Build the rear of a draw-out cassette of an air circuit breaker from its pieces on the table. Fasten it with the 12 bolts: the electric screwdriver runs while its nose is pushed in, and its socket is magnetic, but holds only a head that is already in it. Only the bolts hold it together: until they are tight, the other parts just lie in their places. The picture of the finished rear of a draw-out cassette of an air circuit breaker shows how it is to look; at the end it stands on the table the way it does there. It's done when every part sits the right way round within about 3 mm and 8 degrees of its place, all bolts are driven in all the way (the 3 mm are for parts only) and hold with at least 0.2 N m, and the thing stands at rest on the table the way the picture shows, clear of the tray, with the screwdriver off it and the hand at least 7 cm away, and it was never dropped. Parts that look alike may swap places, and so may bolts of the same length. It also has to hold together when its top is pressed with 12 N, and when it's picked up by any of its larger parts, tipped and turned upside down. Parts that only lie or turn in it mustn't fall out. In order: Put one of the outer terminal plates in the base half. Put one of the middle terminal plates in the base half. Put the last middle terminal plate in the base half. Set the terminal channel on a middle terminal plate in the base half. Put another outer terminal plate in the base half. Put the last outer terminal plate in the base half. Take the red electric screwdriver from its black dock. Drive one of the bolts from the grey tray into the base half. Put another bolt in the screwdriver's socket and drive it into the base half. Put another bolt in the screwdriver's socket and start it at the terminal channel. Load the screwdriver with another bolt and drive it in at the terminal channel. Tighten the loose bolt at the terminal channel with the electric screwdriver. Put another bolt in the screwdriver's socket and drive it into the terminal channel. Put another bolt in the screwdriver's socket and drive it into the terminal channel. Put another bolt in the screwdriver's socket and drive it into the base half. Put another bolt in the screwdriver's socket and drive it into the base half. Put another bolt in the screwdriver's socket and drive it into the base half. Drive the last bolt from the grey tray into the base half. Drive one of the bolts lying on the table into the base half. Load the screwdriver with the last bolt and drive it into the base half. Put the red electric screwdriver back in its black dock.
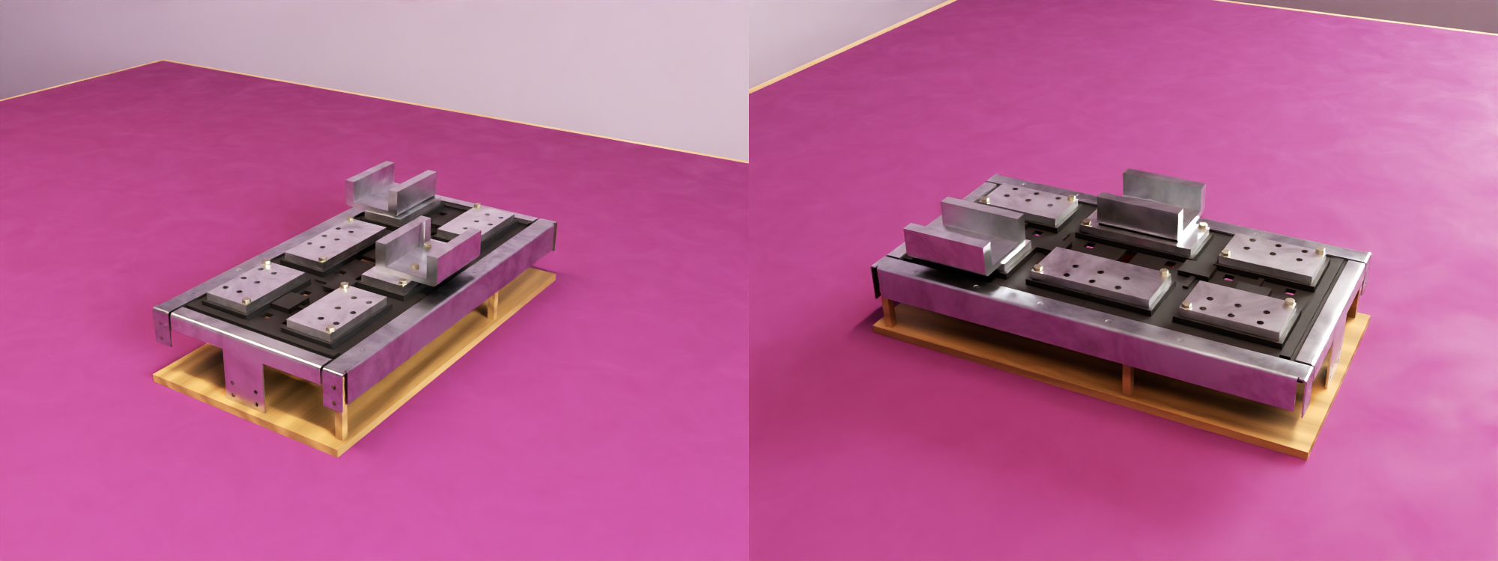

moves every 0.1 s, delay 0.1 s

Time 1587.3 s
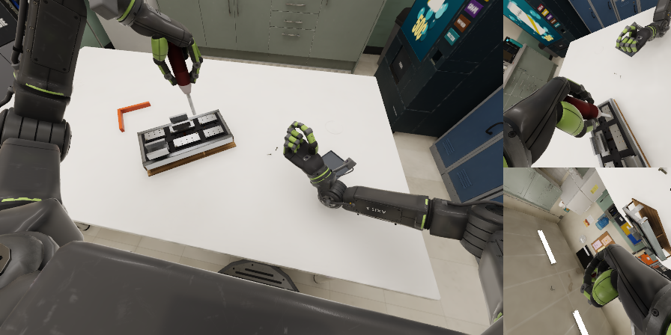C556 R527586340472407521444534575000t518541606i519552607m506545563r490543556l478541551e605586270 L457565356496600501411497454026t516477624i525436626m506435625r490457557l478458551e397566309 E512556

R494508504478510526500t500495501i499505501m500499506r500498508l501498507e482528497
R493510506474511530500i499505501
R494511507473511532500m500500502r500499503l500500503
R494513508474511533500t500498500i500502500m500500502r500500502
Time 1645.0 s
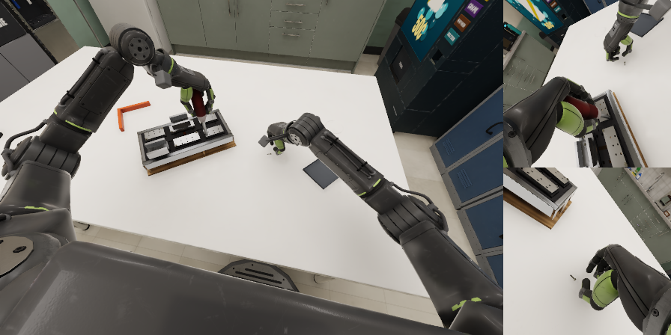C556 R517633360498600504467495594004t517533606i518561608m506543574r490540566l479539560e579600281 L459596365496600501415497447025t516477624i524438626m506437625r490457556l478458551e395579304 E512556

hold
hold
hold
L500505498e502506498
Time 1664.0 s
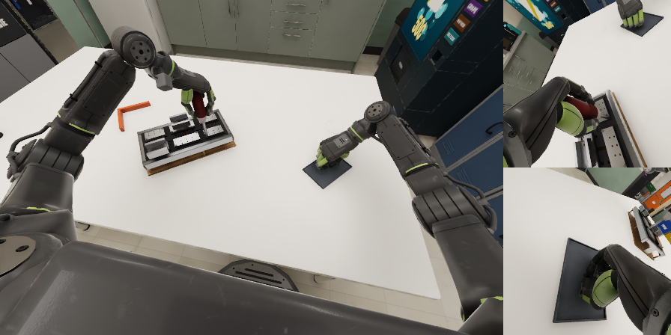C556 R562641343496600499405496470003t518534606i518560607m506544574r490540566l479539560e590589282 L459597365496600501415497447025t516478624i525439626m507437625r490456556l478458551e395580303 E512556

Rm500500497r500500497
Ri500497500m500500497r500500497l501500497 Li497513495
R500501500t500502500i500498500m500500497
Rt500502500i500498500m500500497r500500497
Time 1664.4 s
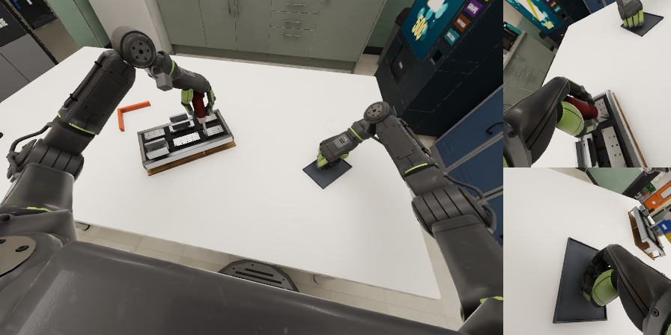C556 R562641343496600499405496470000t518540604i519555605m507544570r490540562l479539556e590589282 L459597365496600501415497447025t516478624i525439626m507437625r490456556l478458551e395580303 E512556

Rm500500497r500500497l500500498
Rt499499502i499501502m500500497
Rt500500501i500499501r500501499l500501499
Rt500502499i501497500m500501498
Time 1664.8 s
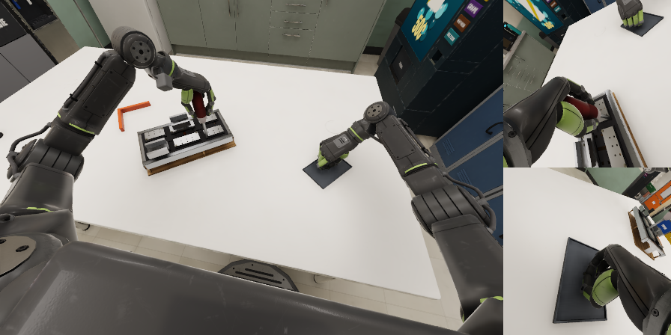C556 R562641343496600499405496469000t518540604i519555605m507544566r490540559l479539553e590589282 L459597365496600501415497447025t516478624i525439626m507437625r490456556l478458551e395580303 E512556

Rt500503498m500501498r500501499l500501499
Rt500504498i501496499l500501499
Rr499501498 L500506499
Rm500500499l500501499
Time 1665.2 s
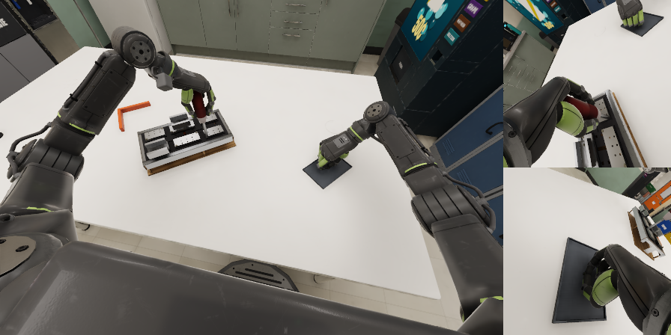C556 R562641343496600499405496470000t518541604i520554606m507545564r490541558l479540552e590589282 L459597365496600501415497447025t516478624i525439626m507437625r490456556l478458551e395580303 E512556

hold
Rt500504499r500501499l500501499 Li497512496
hold
Rr500502499
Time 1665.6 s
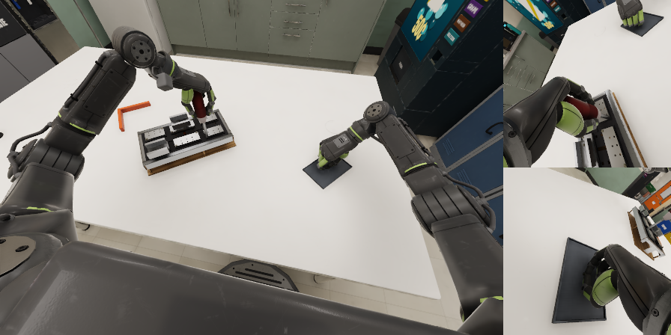C556 R562641343496600499405496470000t518541604i520554606m507545563r490542557l478542551e590589282 L459597365496600501415497447025t516478624i524439626m507437625r490456556l478458551e396580304 E512556

hold
Re488514498
hold
R499500498t501503499
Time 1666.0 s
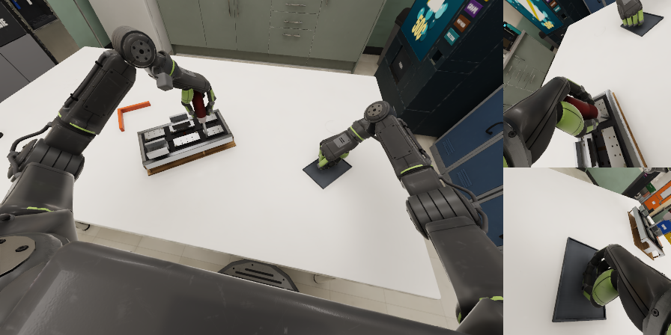C556 R562641343496600499405496470000t518541605i520554606m507545563r490543556l478542551e588591282 L459597365495600501415497447025t516478624i524439626m507437625r490456556l478458551e396580304 E512556

R500497498
R500492499i500497498
R500490499i500496498
R500491500
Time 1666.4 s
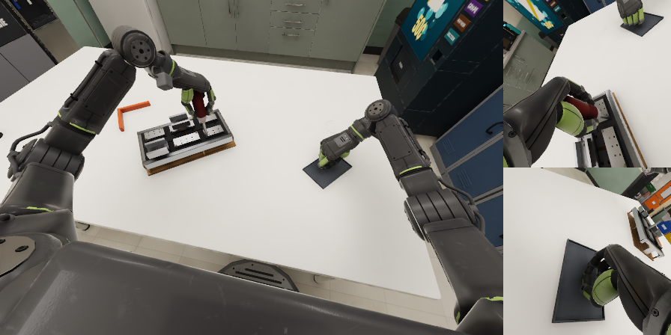C556 R562639343496600499405496470000t518541605i520554607m507545563r490543556l478542551e588592281 L459597365495600501415496447025t516478624i524439626m507437625r490456556l478458551e396580304 E512556

R500494500
hold
Lt498471490
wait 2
Lt498471491
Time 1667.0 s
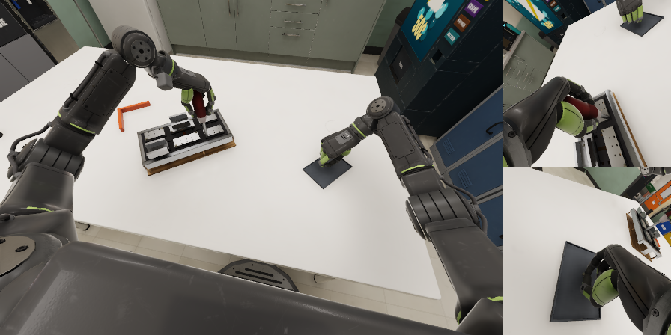C556 R562637343496600499405496470000t518541605i519554607m507545563r490543556l478542551e588592282 L459597365495600501415497447025t516478624i524439626m507437625r490456556l478458551e396580304 E512556

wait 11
L499504499t497474492i498511496m499511496
L500501499t497476493i498510497m499510496
L500500499t498488497i499505498m500505498
Lt500499500i499500500m501500500
Lt500502500i500498500m501498500
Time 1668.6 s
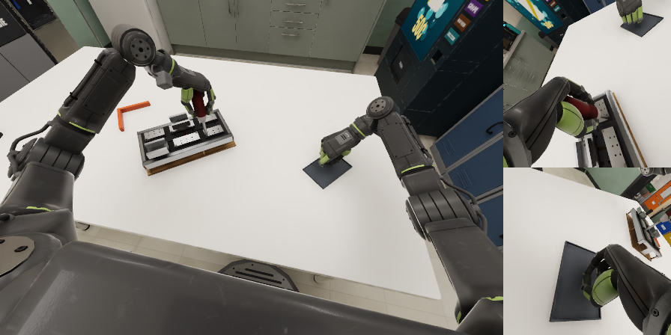C556 R562637343496600499405496470000t518541605i519554607m507545563r490543556l478542551e588592281 L459596365495600501415496447025t516478624i524439626m506437625r490456556l478458551e396580304 E512556

Lt500504500i500496500m500496500
Lt499504500i500489500m500492500r500501502l500501501
Lt498503500r500503506l501503503
Lt498501500i499494499r500502506l501502505
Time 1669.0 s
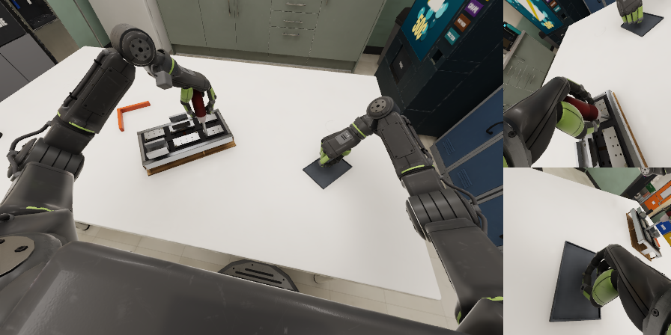C556 R562637343496600499405496470000t518541605i519554607m507545563r490543556l478542551e588592281 L459596365495600501415497447034t517482624i524434626m507432625r490457556l478459551e396580303 E512556

Lt498500500m499499500r500502509
L499503498499500500500t498499501i500501500r500501509l500500502
L498503499498500500500r501501508l500499503
L497502499498500501500t499498500r500500505
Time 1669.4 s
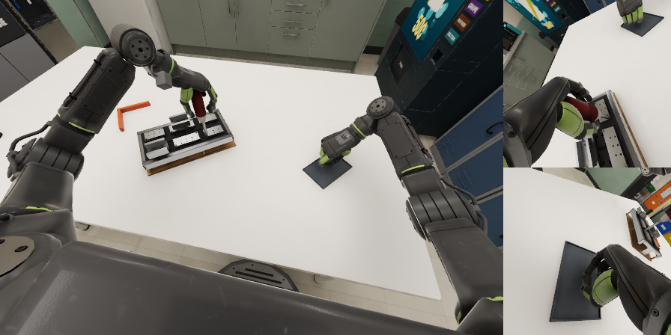C556 R562637343496600499405496470000t518541605i519554607m507545563r490543556l478542551e588592281 L459596365495600501415497447041t515484624i523428625m506428625r490460566l479461556e396580303 E512556

L498502499498500501500t500497500l500500503
L498502499r500500502
hold
Lr501500500
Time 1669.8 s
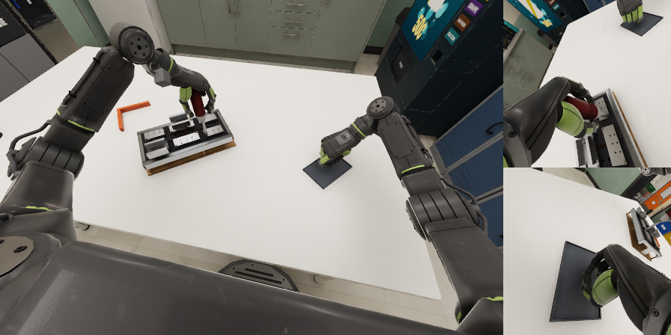C556 R562637343496600499405496470000t518541605i519554607m507545563r490543556l478542551e588592281 L458596365495600499415495447038t514482625i524428626m506428625r490460570l478461559e396579304 E512556

Lt500498500i500506500m500505500r500500496
hold
Lt500499500i500506500m500505500
Li500506500m500505500r500500498
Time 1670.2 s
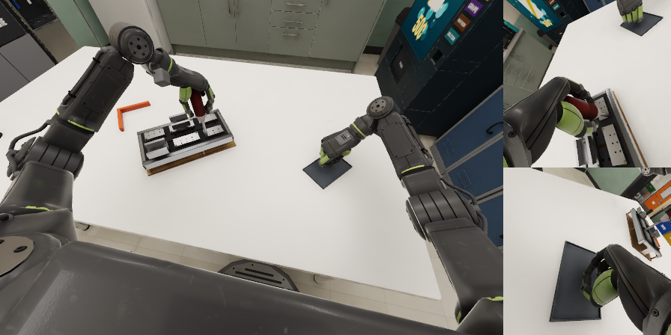C556 R562637343496600499405496470000t518541605i519554607m507545563r490543556l478542551e588592281 L458596365495600499415495447033t515481625i524433626m506432625r490460568l478461559e396579304 E512556

Li500501500m500505500
Lt501495499i499503499m500501499
Lt501488498i499505498m500503498r500500497l501500499
Lt501482496i499509497m500506497l501500497
Lt501483496i499510497m500508497r500500497
Lt501485497r500500497
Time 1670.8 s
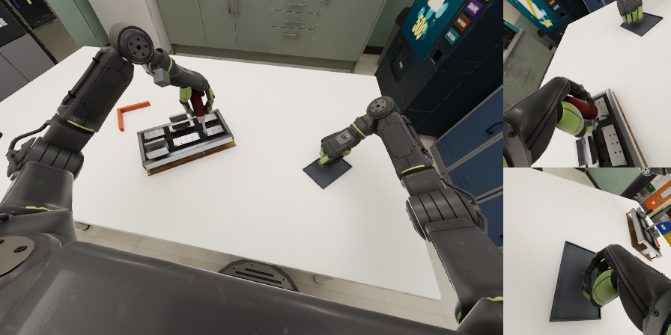C556 R562637343496600499405496470000t518541605i519554607m507545563r490543556l478542551e588592281 L458596365495600499415495447027t515477624i524435625m506434625r490460565l479461557e396579304 E512556

Lr500500497l501500498
Lr500500497l501500498
Lr500500497l500500498
Lr500500497l500500498
Ll500500498
Lr500500497l500499498
Ll500499498
Lr500499497
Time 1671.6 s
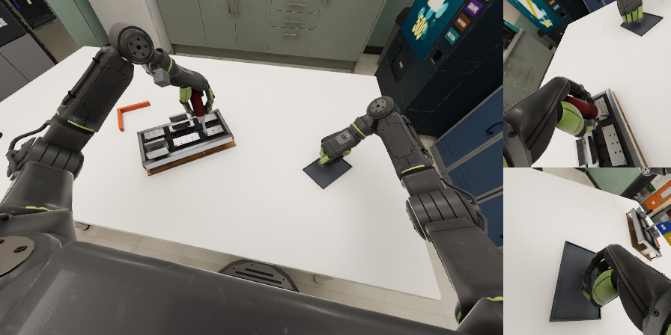C556 R562637343496600499405496470000t518541605i519554607m507545563r490543556l478542551e588592281 L458596365495600499415495447027t515477624i524436625m506434625r490461560l479460553e396579304 E512556

Ll500499499
Lr500499498l500499499
Lr500499498
Ll500499499
hold
Lr500499498
hold
Rt500503499
Lr500499499
hold
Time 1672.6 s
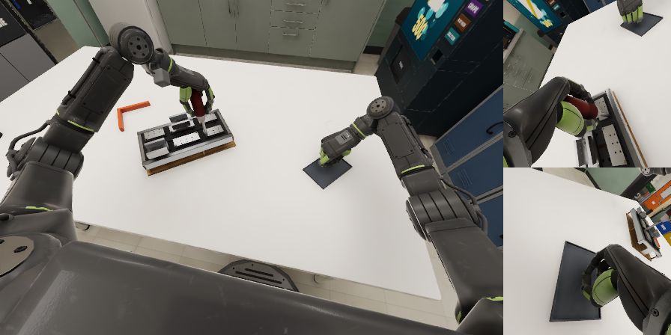C556 R562637343496600499405496470000t518541605i519554607m507545563r490543556l478542551e588592281 L458596365495600499415495447027t515477624i524436625m506434625r490459557l478458551e396579304 E512556

hold
hold
Lr500499499
Lt500485497
hold
hold
hold
Lr500499499
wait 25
Ri501496497
hold
hold
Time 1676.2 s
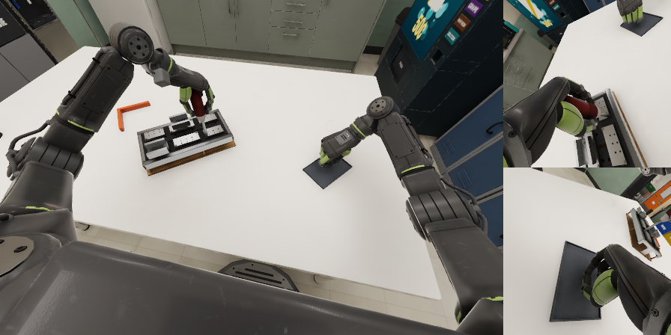C556 R562637343496600499405496470000t518541605i519554607m507545563r490543556l478542551e588592281 L458596365495600499415495447026t515477624i524436625m506434625r490459557l478458551e396579304 E512556

hold
hold
Lm500508497
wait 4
Lt501486497
hold
hold
L500502498
R500498499500500501500
R499496499500501502500
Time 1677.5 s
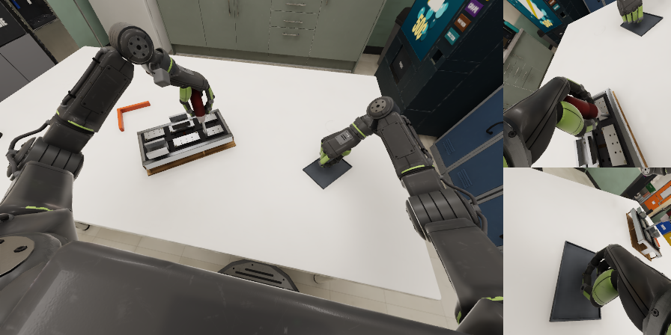C556 R562637343496600499405496470000t518541605i519554607m507545563r490543556l478542551e588592281 L458596365495600499415495447026t515477624i525436625m507434625r490459557l478458551e396579304 E512556

R498494499499503503500 L500501499
R496491499497505505500t501503499 L500500499
R494488499495507507500 L499499498
R492487500494509509500 L499498498500500500500
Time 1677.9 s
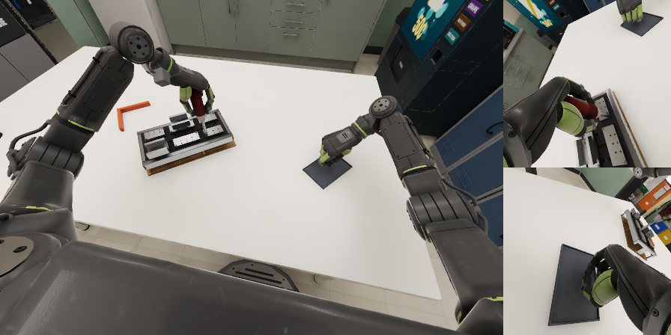C556 R561635343491600497404491474000t518541605i519554607m507545563r490543556l478542551e588592281 L458596365495600499415495447027t515477624i525436625m507434625r490459557l478458551e396579304 E512556

R492487499493511511500 L500495498
R492488499493512512500 L500491498
R492490499492511511500 L501487498
R492491499491511511500 L501483498r500499499
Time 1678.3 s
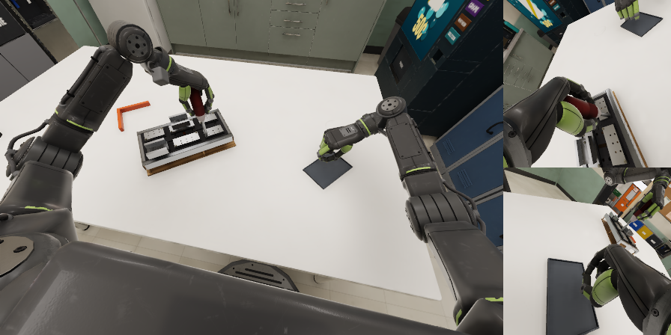C556 R557630342475596490404474491000t519541605i519554607m507545563r490543556l478542551e588593280 L458595365495600499415495447027t515477624i525436625m507434625r490459557l478458551e396579303 E512556

R491491499491511511500 L503481498
R491491499491511511500 L505480498
R490491499490510510500 L508479496500500499500
R490491498489510510500 L513479493500501498500
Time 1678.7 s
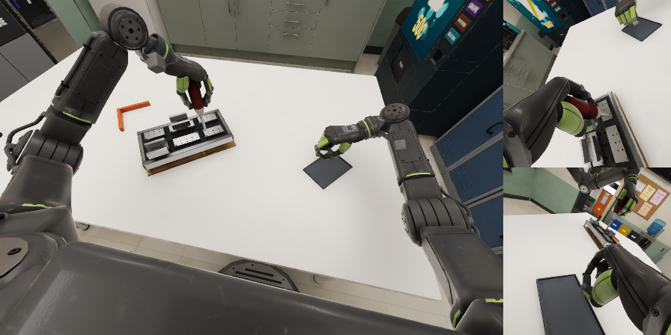C556 R552626342457589483410459511000t519541605i519554607m507545563r490543556l478542551e587596279 L459588365495600499416495447027t515477624i525436625m507434625r490459557l478458551e397576306 E512556

R490490497489510510500 L518478491500501498500
R490490497489509510500 L521478489500501497500
R490491498488509509500 L523479489500501497500
R489492499487509509500 L525481489500501497500
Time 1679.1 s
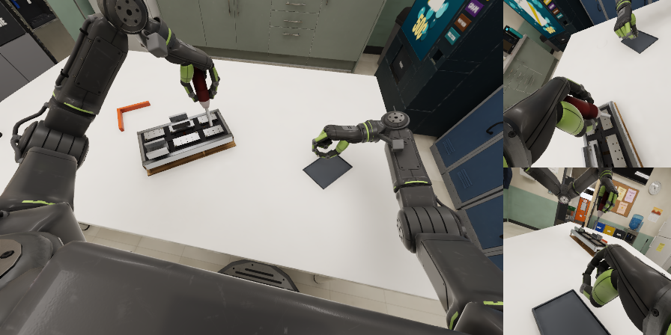C556 R547622342442578476419449531000t519541605i519554607m507545563r490543556l478542551e586600276 L466580362499600499415498448027t515477624i525436625m507434625r490459557l478458551e401574309 E512556

R489492498487508510500 L525484488500501497500
R488492498487508509500 L525484488500501496500
R488492498487507509500 L525484488500501496500
R488492498487507509500 L525484489500501497500
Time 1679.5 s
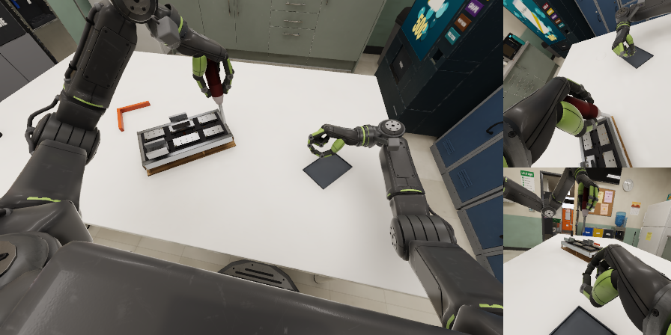C556 R542618341429564470432447551000t519541605i519554607m507545563r490543556l478542551e583605273 L476573357503600499414502449026t515477624i525436625m507435625r490459557l478458551e406573313 E512556

R488492497486506509500 L526484489500501497500
R489492498486506508500e497507492 L527485488501501497500
R489493498485506508500 L527486487501501497500
R489493498485505508500 L527487487500501497500
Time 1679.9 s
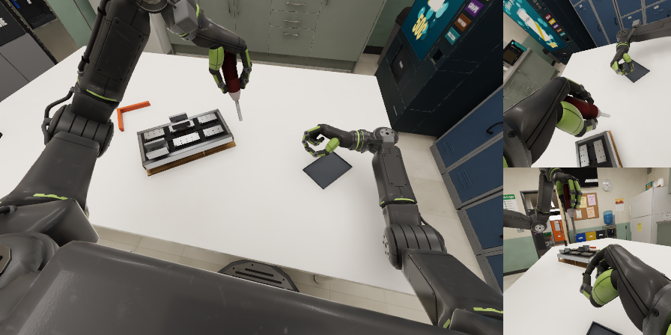C556 R536614341418547466444451567000t519541605i519554607m507545563r490543556l478542551e581609269 L488567353508600499413506450026t515477624i525436625m507435625r490459557l478458551e413571317 E512556

R488493498485504509500 L527487487500501496500t502485497
R488493499485504508500 L526488487501501496500
R488493499485503508500 L526488487501501496500
R489494499485502508500 L526488487500502496500
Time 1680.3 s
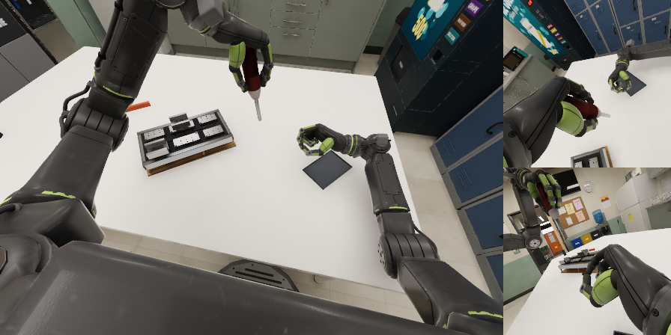C556 R531611341411528463455462581000t519541605i519554607m507545563r490543556l478542551e578613266 L499563347513599499413511452026t515477624i525436625m507435625r490459557l478458551e420569320 E512556

R489495498484502508500 L526488488500502496500
R490495498484502508500 L523488490500501497500
R491495498484501508500 L519489491500501497500
R491495498484500508500t500503499 L513492493
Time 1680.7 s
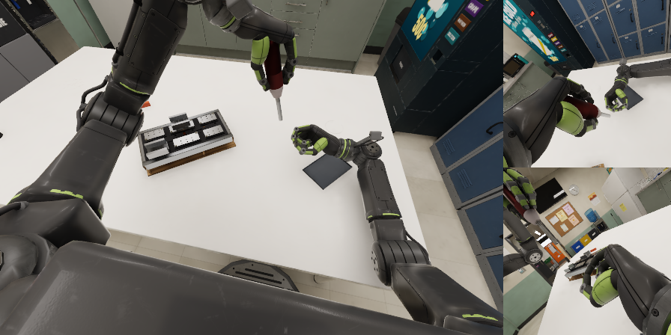C556 R526608341408508462461477589000t519541605i519554607m507545563r490543556l478542551e575616263 L511558343518598499413515454026t515477624i525436625m507435625r490459557l478458551e428568323 E512556

R490494498485500507500e501502496 L508495495501500499500
R491494499487500506500e506500496 L503496497t501485497
R493494499488499506500 L501497498
R493495498492499504500
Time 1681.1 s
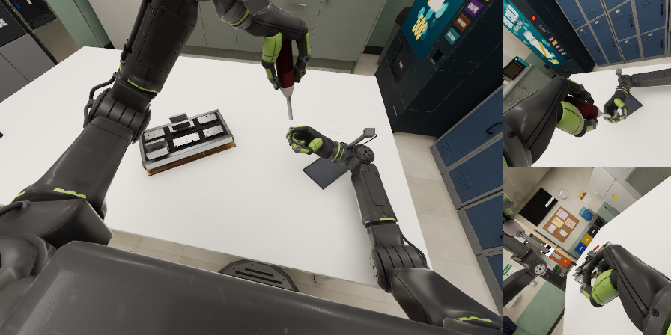C556 R522606340408489462463493593000t519541606i519554607m507545563r490543556l478542551e575617261 L515556341520598499413517454026t515477624i525436625m507435625r490459557l478458551e431567324 E512556

R495496498495500502500
R497498499498500501500
R499498499
hold
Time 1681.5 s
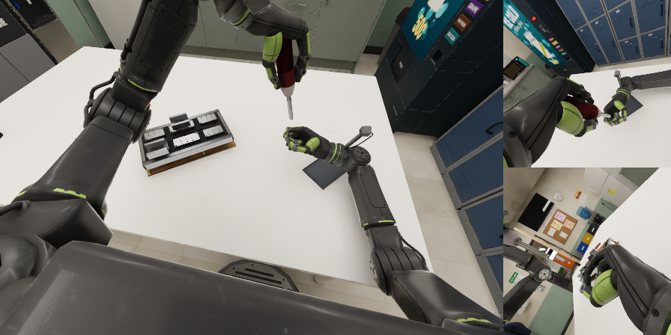C556 R520604340409481463462500593000t519541606i519554607m507545563r490543556l478542551e574618260 L515556341520598499413517454026t515477624i525436625m507435625r490459557l478458551e431567324 E512556

R500499499500500500500
R500499499
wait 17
Li498508498
hold
hold
hold
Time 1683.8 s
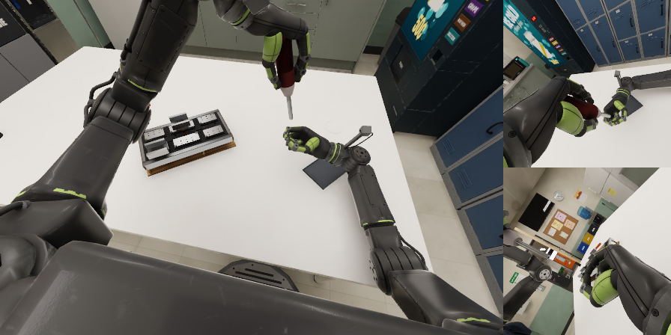C556 R520604340409481463462500592000t519541606i519554607m507545563r490543556l478542551e574618260 L515556341520598499413517454027t515477624i524436626m507435625r490459557l478458551e431567324 E512556

Lt500485496
hold
hold
Lr500499499
L501498499500501500500t501485497
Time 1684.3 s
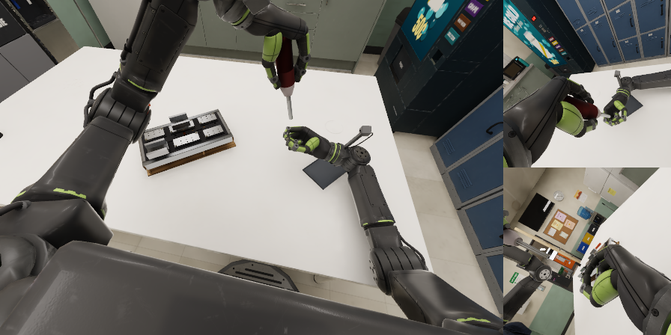C556 R520604340409481463462500592000t519541606i519554607m507545563r490543556l478542551e574618260 L515556341520598499413517454027t515477624i524436626m507435625r490458557l478458551e431567324 E512556

L502500498500502501500
L503502498501505502500
L506507499503510505500
L510512500503514507500
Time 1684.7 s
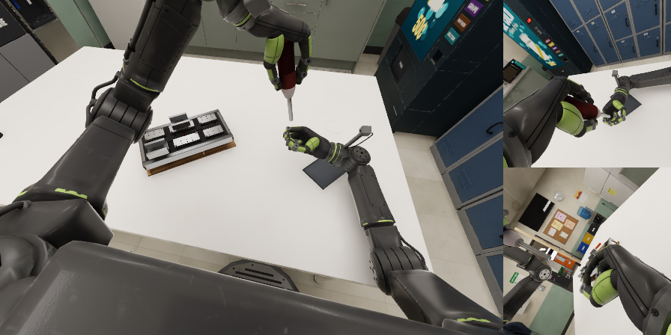C556 R520604340409481463462500592000t519541606i519554607m507545563r490543556l478542551e574618260 L516558341518598499410516459027t515477624i524436626m507435625r490458557l478458551e432567324 E512556

L513516500504519510500
L514519500504521511500
L513520500503520510500
L510518499502516508500
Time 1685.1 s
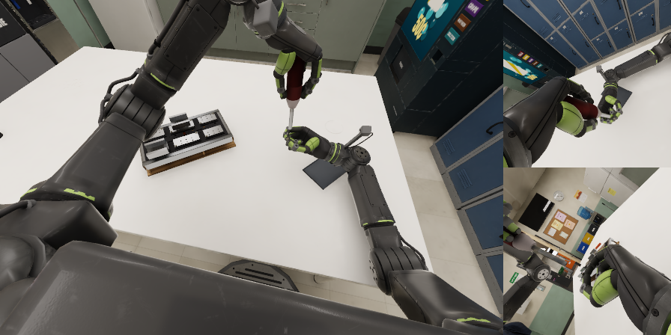C556 R520604340409481463462500592000t519541606i519554607m507545563r490543556l478542551e574618260 L521566341503600501401503487027t515477624i524436626m507435625r490458557l478458551e439566325 E512556

L506512498501510505500
L503506498501506503500
L500502499m499508497
L499499499500501500500
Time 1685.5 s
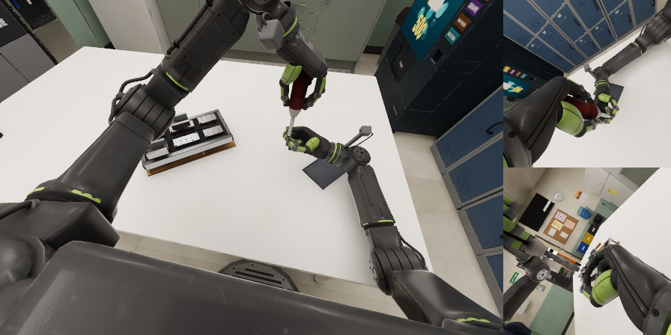C556 R520604340409481463462500592000t519541606i519554607m507545563r490543556l478542551e574618260 L523571341496600503400496501027t515477624i524436626m507435625r490458557l478458551e443566325 E512556

Lt502485497
L500498499
hold
hold
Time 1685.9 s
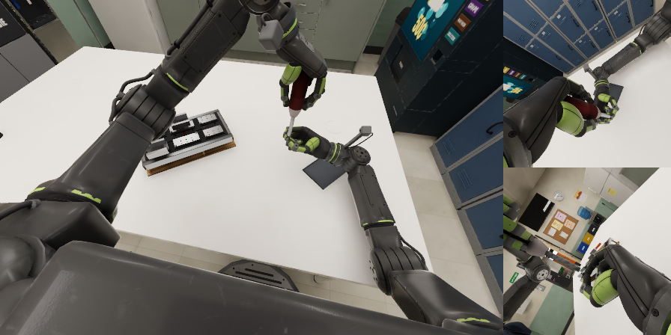C556 R520604340409481463462500592000t519541606i519554607m507545563r490543556l478542551e574618260 L523571342496600503400496502026t515477624i524436626m506435625r490458557l478458551e444566325 E512556

hold
Lt501485497
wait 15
Lt500485496
hold
hold
Lt501485497i499508497r500499499
hold
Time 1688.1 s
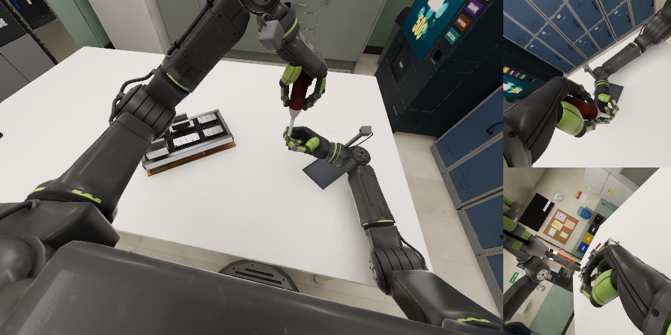C556 R520604340409481463462500592000t519541606i519554607m507545563r490543556l478542551e574618260 L523572341496600503400496502026t514477624i524436625m506435625r490458557l478458551e444566325 E512556

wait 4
R500498500
R501497501501498499500
R502495502501496498500
R502494502501495497500
R502494501502496498500
